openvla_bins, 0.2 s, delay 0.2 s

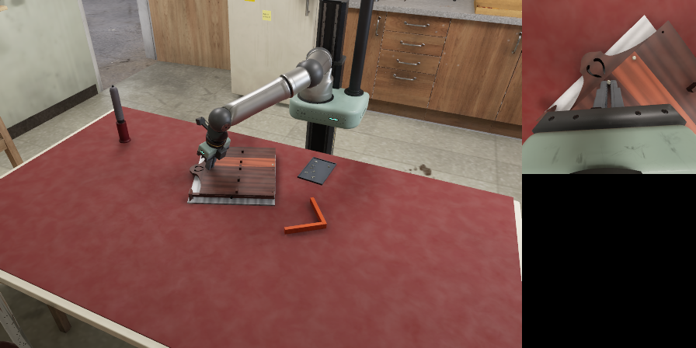R -183 -31 1431, -25 62 74, 64 -47 61, 6. Base. Camera 1616, 0 -81 -58

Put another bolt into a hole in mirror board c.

128 128 128 128 128 128 49 128 128 128
